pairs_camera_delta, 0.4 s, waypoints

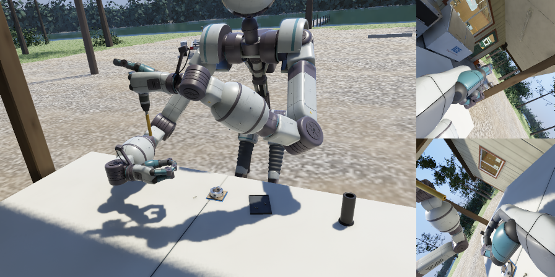R -116 94 1065, 93 -28 22, 32 37 -87, 0, tips 24 50 133, 28 67 135, 9 55 86. L -250 -218 990, -49 -32 81, 86 -33 39, 0, tips 84 -118 98, 32 -44 79, 6 -44 76. Base. Camera 675, -8 -92 -39

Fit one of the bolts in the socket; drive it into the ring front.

R: position x=-1 y=+0 z=+0 rotation rx=-0.3 ry=-1.7 rz=+3.9 thumb thumb_x=+0 thumb_y=+2 thumb_z=-1 index index_x=+0 index_y=-2 index_z=-1 middle middle_x=+0 middle_y=+0 middle_z=+0 | L: position x=+58 y=+38 z=+29 rotation rx=-0.3 ry=+0.1 rz=+0.0 thumb thumb_x=-1 thumb_y=-1 thumb_z=+0 index index_x=+1 index_y=-5 index_z=-5 middle middle_x=+0 middle_y=-4 middle_z=-6 | base forward=+0 left=+0 turn_left=+0.0
